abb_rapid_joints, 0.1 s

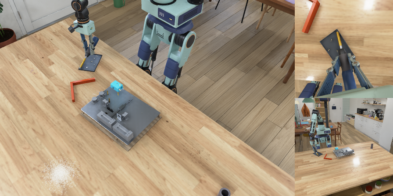R joints 16 49 -13 111 -143 -23 -77, 440 -186 821, 5 7 -100, 29 -96 -5, 29. Torso joints 427. Base. Camera 1014 910 1765, -45 -48 -75, -72 69 0
MoveAbsJ [16.4,49.2,-12.8,111.2,-142.7,-23.4,-76.5], vmax, fine, tool0;
g_MoveTo 29.2;
Set_torso [427.1];
Set_base [0.0,0.0,0.0];

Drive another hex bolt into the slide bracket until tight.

MoveAbsJ [11.7,48.2,-14.3,115.5,-140.1,-14.9,-79.5], vmax, fine, tool0;
g_MoveTo 0.5;
Set_torso [428.1];
